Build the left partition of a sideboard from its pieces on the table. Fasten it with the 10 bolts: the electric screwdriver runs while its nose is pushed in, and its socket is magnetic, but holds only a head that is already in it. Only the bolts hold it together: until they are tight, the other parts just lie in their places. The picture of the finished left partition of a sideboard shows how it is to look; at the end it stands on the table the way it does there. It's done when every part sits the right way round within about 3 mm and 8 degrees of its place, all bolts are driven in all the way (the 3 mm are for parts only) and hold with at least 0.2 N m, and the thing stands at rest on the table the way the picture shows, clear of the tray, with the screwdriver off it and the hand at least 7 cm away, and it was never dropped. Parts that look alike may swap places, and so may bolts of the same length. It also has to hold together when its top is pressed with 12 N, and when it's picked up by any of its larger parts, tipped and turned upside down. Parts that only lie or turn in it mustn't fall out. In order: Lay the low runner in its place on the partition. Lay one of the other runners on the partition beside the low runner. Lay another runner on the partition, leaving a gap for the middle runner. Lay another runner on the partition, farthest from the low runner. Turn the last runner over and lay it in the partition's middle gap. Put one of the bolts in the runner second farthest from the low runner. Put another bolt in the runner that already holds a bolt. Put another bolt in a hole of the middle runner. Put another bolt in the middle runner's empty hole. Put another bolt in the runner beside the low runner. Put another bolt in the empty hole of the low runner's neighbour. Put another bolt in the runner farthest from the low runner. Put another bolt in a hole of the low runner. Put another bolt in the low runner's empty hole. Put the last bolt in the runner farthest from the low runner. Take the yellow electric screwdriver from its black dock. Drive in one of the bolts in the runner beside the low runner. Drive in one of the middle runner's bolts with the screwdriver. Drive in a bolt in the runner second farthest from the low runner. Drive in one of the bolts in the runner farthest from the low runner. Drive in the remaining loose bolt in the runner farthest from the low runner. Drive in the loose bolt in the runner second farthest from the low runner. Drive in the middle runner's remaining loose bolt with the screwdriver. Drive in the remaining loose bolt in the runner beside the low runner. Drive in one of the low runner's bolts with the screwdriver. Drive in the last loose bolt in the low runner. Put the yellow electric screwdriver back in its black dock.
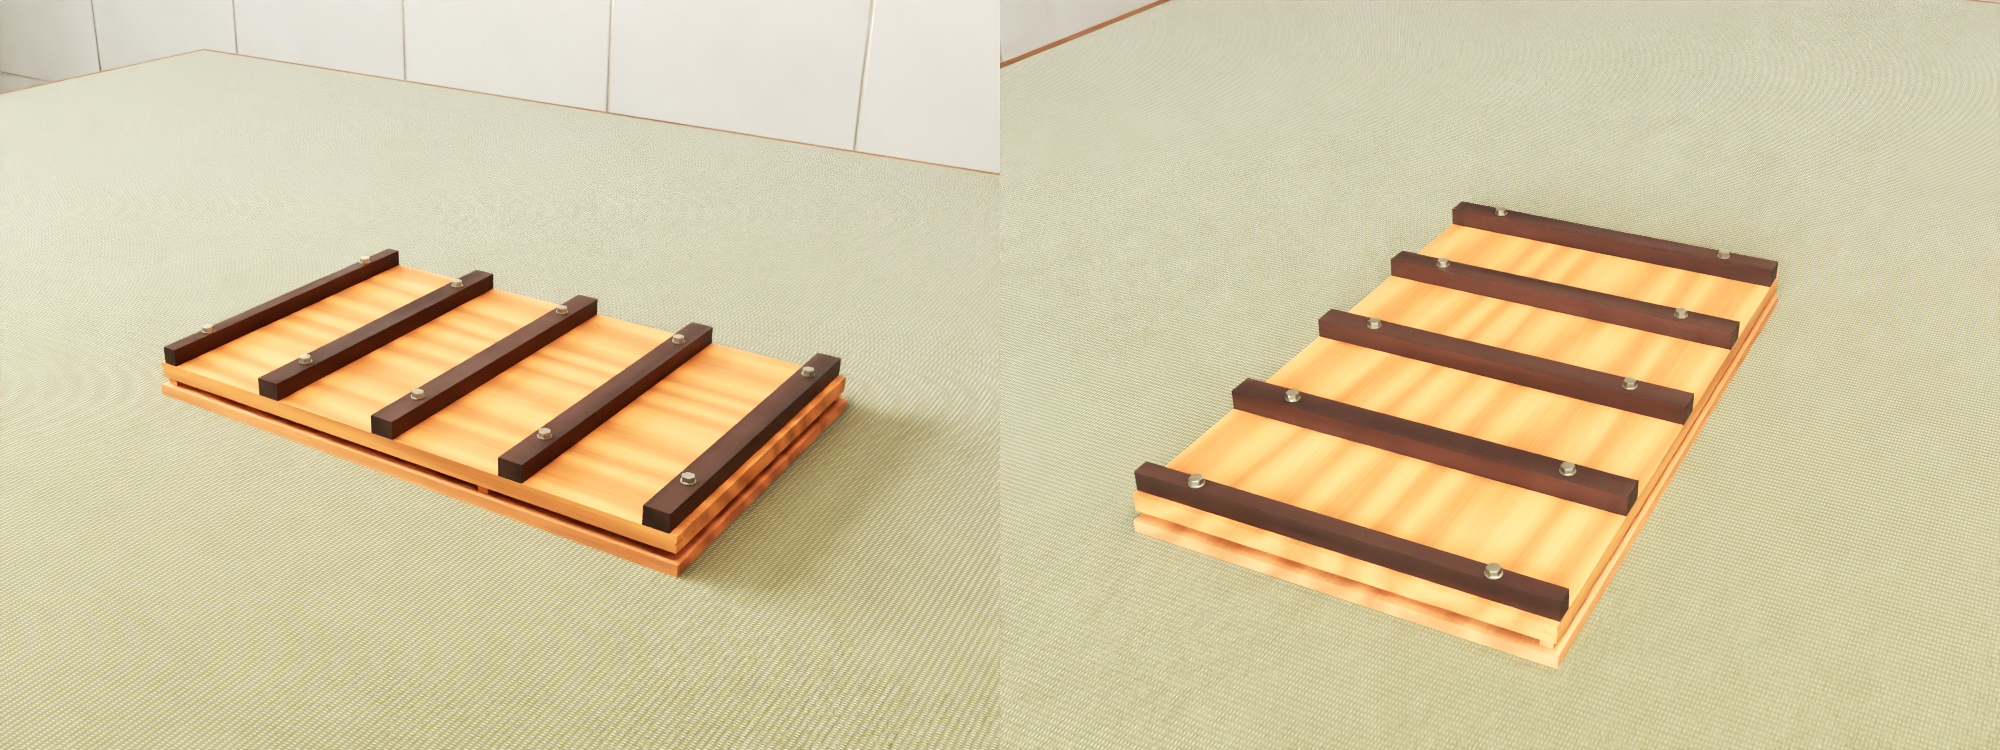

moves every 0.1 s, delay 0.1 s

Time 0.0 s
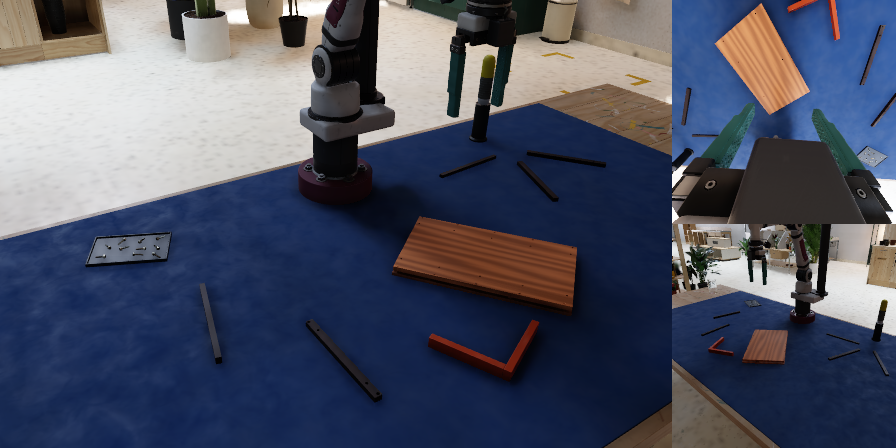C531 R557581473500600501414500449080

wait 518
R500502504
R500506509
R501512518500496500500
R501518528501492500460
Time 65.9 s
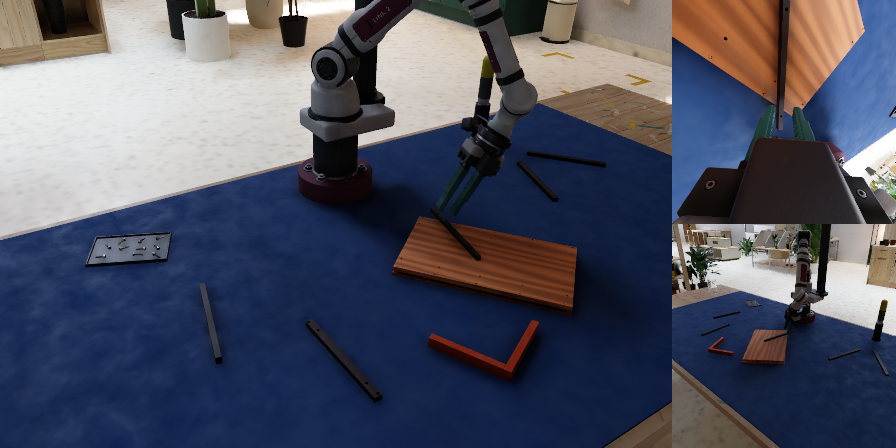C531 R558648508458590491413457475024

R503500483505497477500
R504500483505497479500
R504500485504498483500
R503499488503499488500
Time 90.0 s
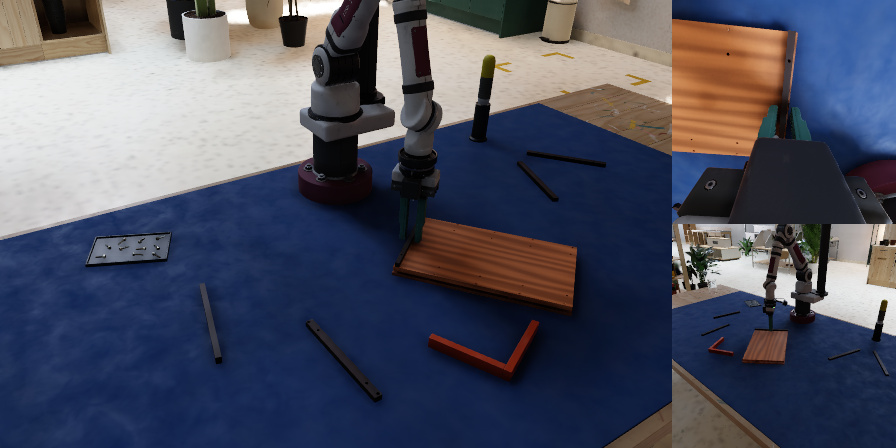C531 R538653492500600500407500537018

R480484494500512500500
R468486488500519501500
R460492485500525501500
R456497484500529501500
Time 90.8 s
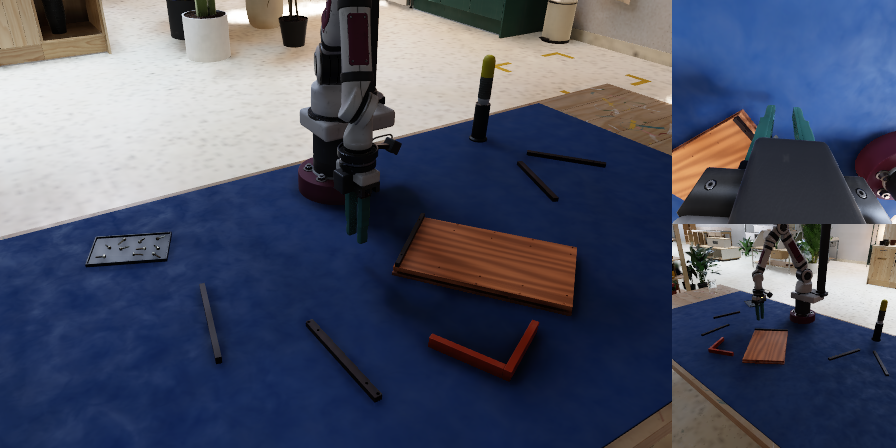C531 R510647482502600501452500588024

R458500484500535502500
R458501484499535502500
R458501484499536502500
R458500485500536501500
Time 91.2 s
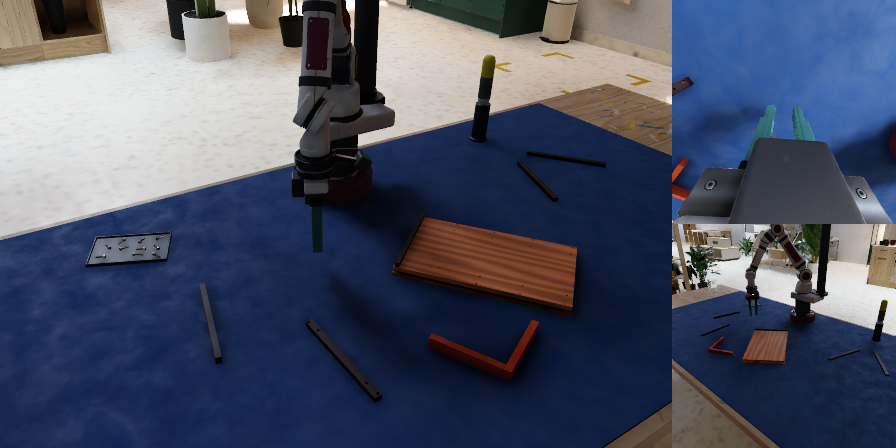C531 R492647475501600500503500600024

R459500485500535501500
R458501485500535502500
R457500484500535502500
R457500484500534502500
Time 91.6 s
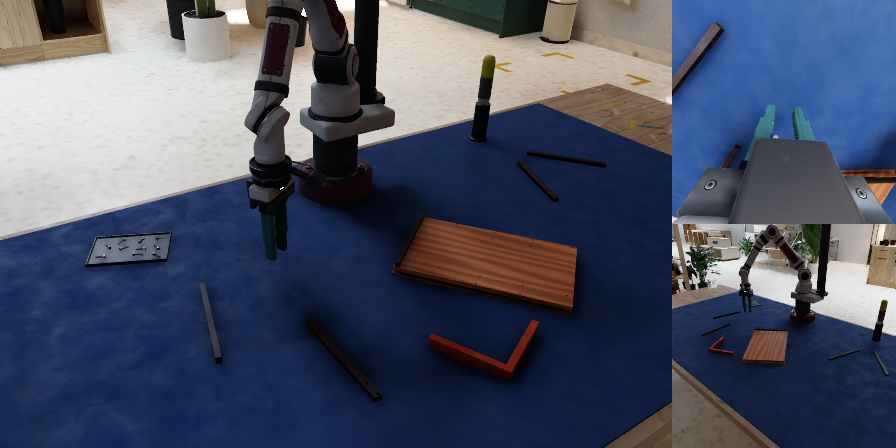C531 R474647469502600501553498585024

R457501484500532501500
R456501483499530501500
R456502483499528502500
R462504485500524502500
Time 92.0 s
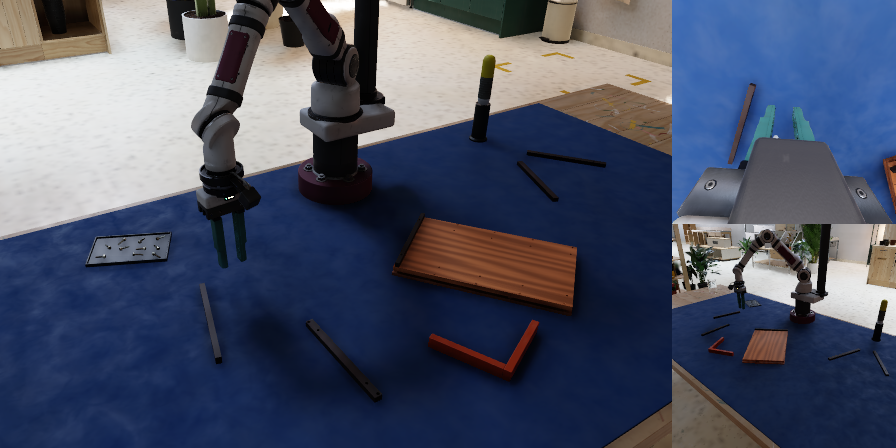C531 R456647462502600500586498552024

R471507489500518501500
R480509493499511501500
R490508496499505501500
R497506498
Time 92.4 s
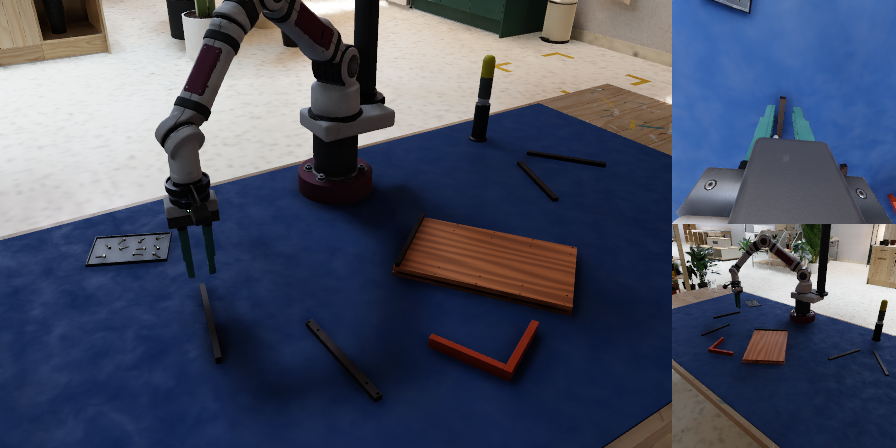C531 R445650457502600500595498531024

hold
R500501500500500501500
hold
hold
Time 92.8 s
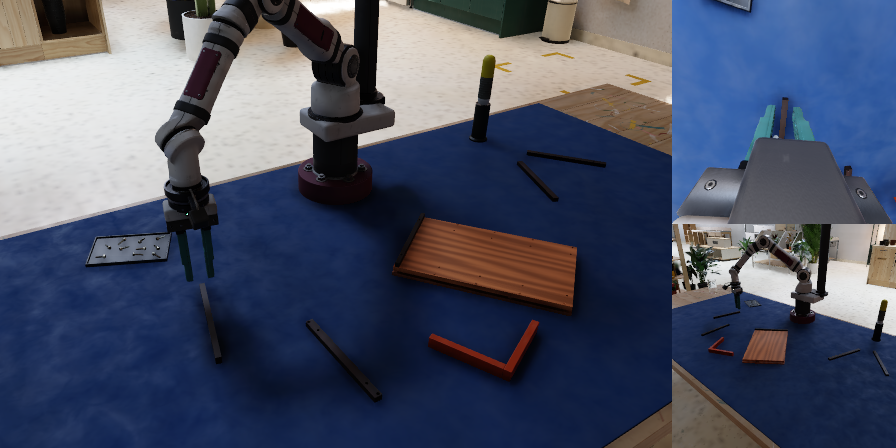C531 R444651457501600500595499530024

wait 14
R500501500
R500503501
R501507501
R501511501
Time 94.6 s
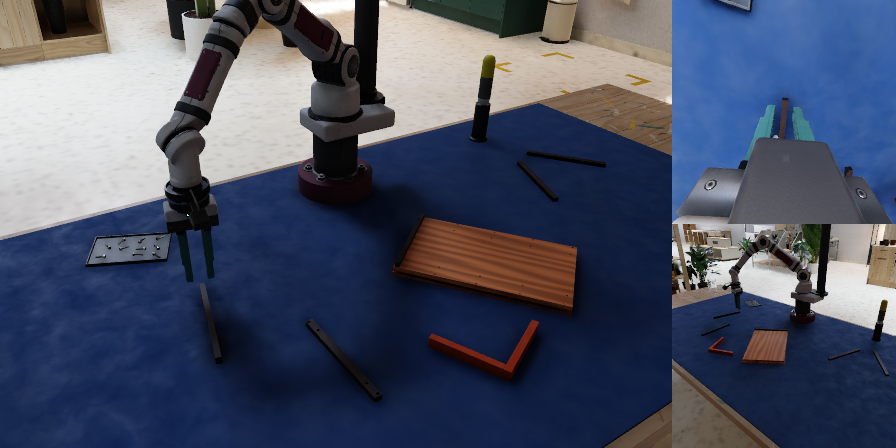C531 R444651457500600500595500530024

R500514501
R499513500
R500510500
R500505500
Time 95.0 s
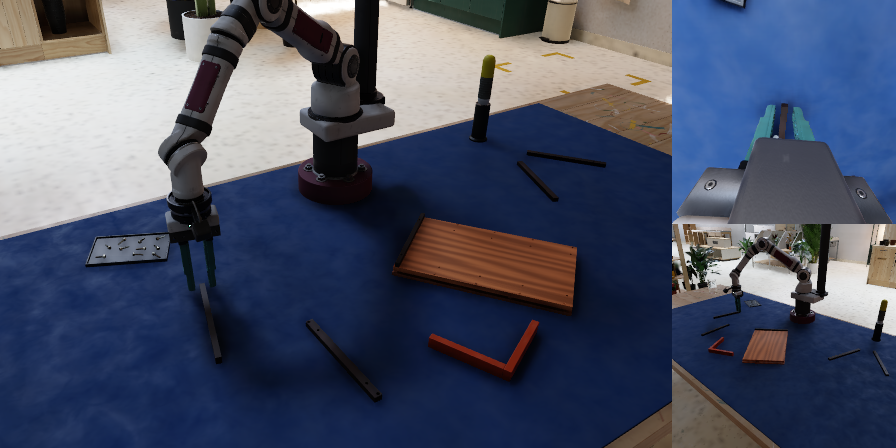C531 R444657458501600500595499530024

R500503500
hold
hold
R500500500500500500476
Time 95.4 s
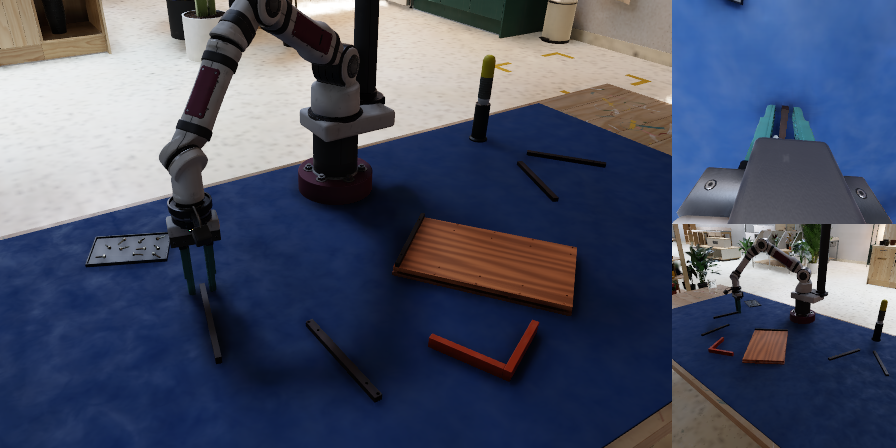C531 R444659458500600500595500530024

hold
hold
hold
hold
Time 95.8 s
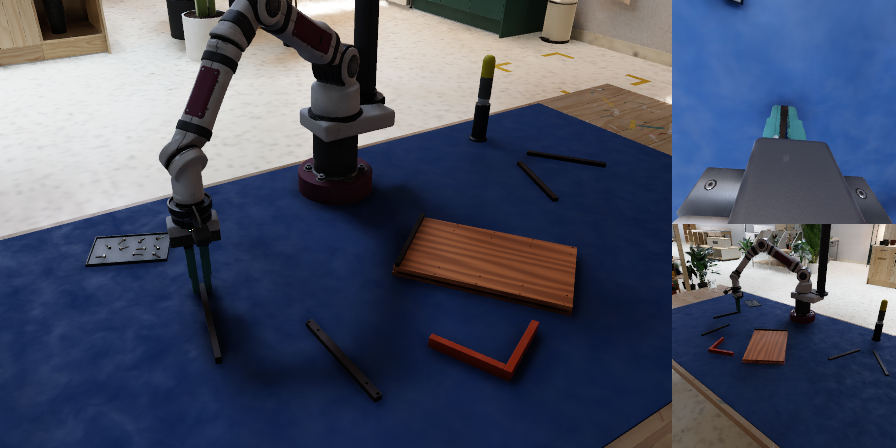C531 R444659458500600500595500530009

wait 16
R501496500
R501490500
R506482501500496499500
R514474501501490496500
R526476501503483494500
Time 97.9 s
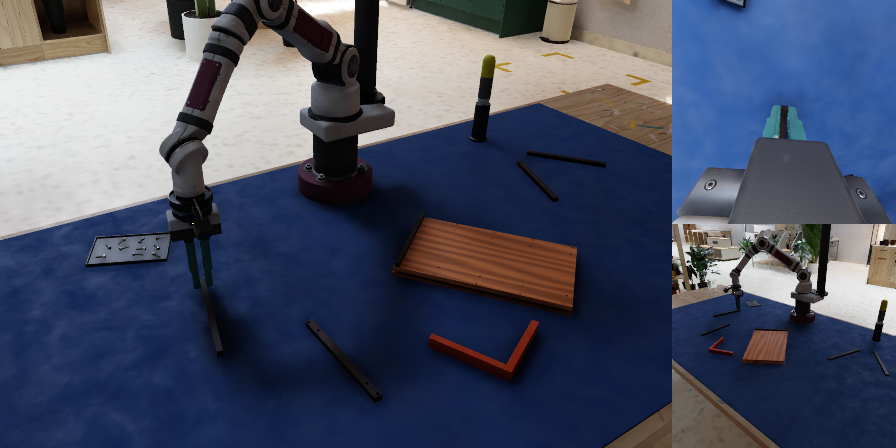C531 R446654458501600500595499532009

R537483502505477492500
R542491503507473491500
R543496503508471491500
R542498503509470491500
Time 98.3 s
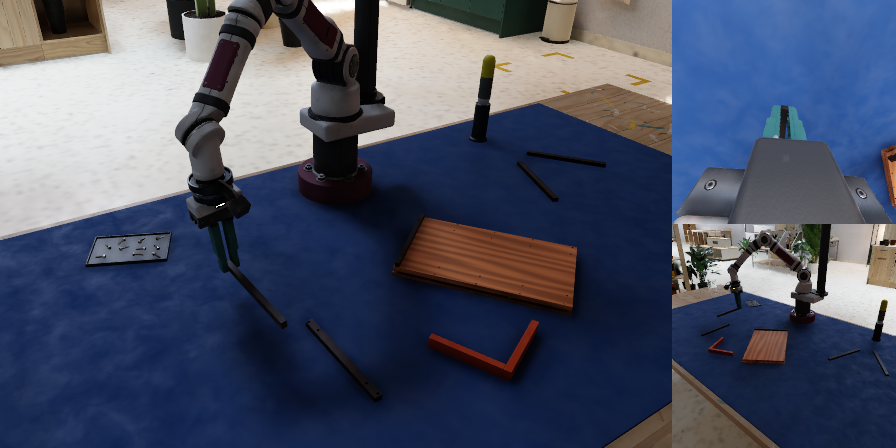C531 R460646459509599508579488560009

R540498503509469491500
R539498503510469493500
R538499503511469494500
R537499503512469496500
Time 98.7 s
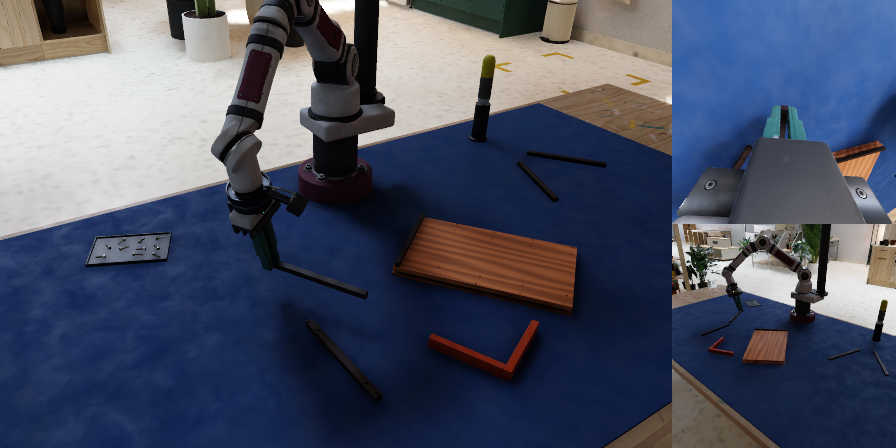C531 R477645460512596526542471586009

R536498502512469497500
R535498502512470498500
R535499503511470500500
R535499503511471501500
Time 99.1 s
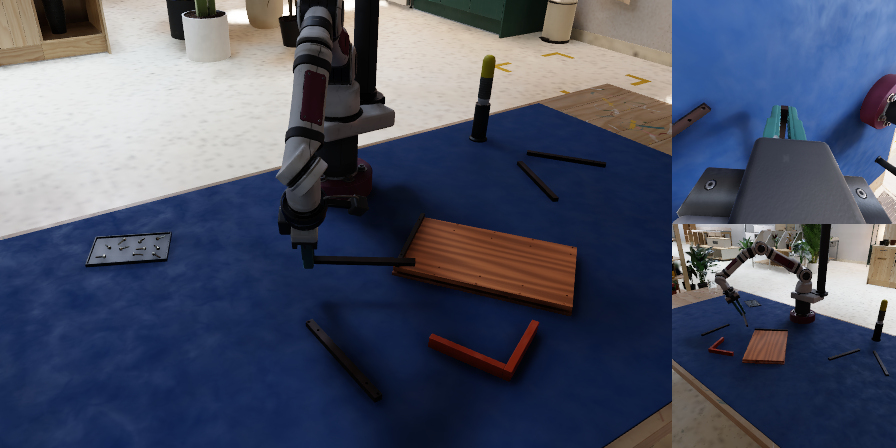C531 R493644461498589546499454589009

R534498502511471502500
R534498502510472504500
R534498502509472505500
R534498502508473505500
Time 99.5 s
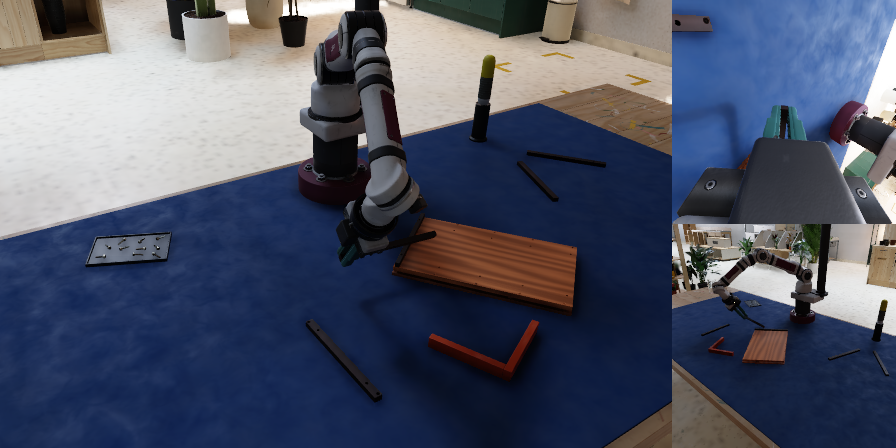C531 R508643462472580553464440572009

R534498502508474506500
R536498502507474507500
R537499502506475507500
R534505502505478507500
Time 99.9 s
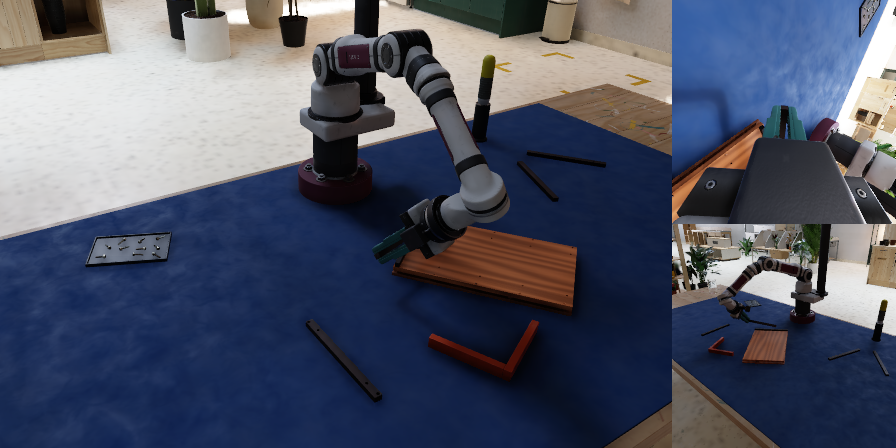C531 R523642462444570545446429545009

R529515502504481506500
R520520501502486504500
R509520500500493502500
R503515499500498500500
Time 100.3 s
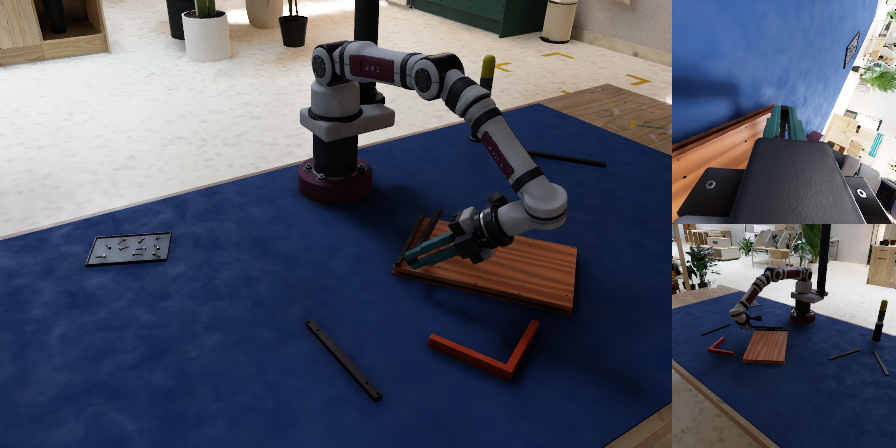C531 R536647463427562530444421525009

R501509499
R500505499
R500504500
R500503500
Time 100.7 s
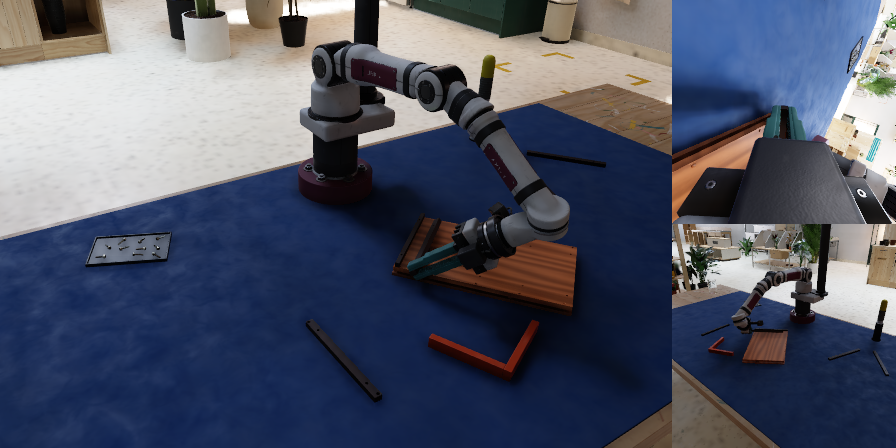C531 R536652463427561529443421523009

hold
hold
R500500500
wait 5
R500500500500499500514
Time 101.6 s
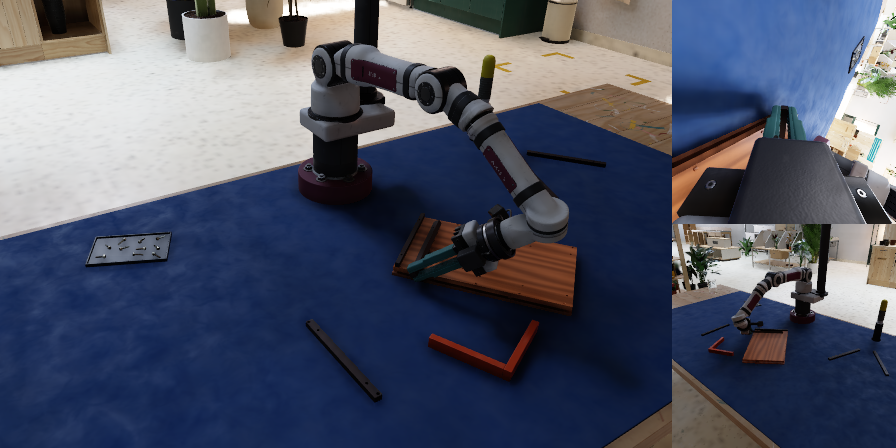C531 R536653463427562529443421524009

R500500500500499500511
R500500500500500500500
R500500500
hold
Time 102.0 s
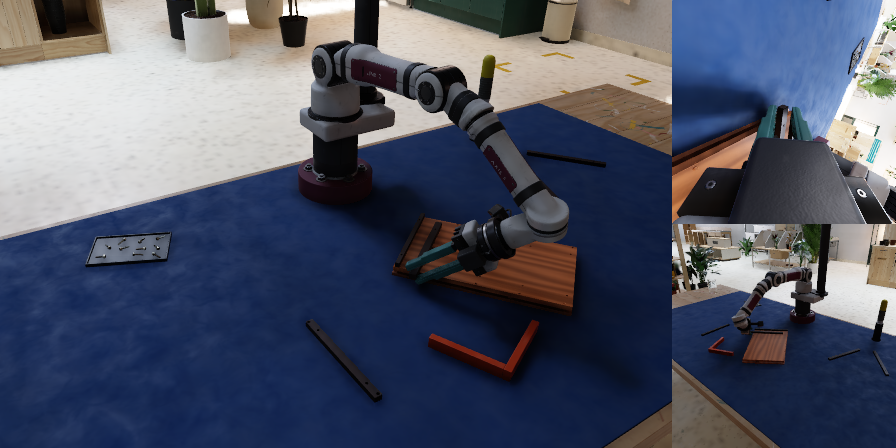C531 R536653463426562528443421523020

hold
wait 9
R502498498
R504495495500500500504
R505492494499500496500
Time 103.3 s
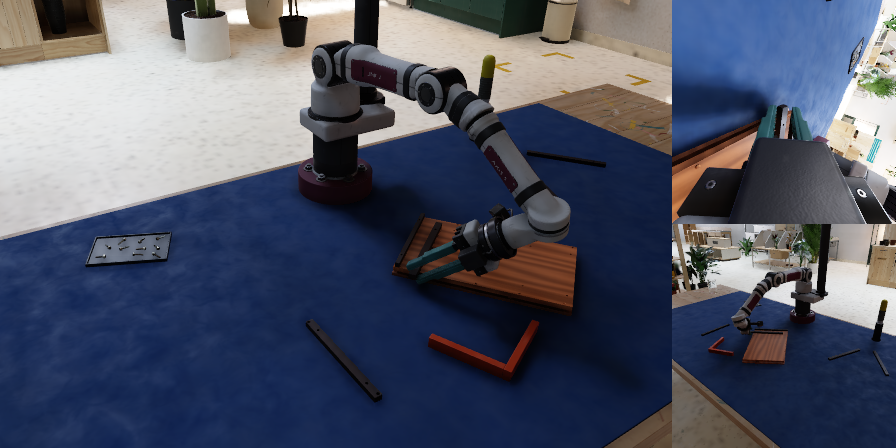C531 R537652462427562528443421523020

R505489496497500491500
R505490503495500488500
R505494510494500486500
R505498514494500484500
